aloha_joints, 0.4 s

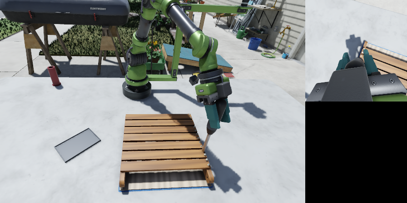R joints -29 21 -3 91 -5 41 -18, 491 251 218, 46 27 -84, 50 -86 0, 38. Camera 838 10 551, -80 8 -60, 7 100 5
[-0.500, 0.371, -0.052, 1.593, -0.087, 0.714, -0.320, 0.40]

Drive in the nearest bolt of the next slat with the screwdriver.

[-0.504, 0.379, -0.055, 1.599, -0.090, 0.703, -0.312, 0.00]
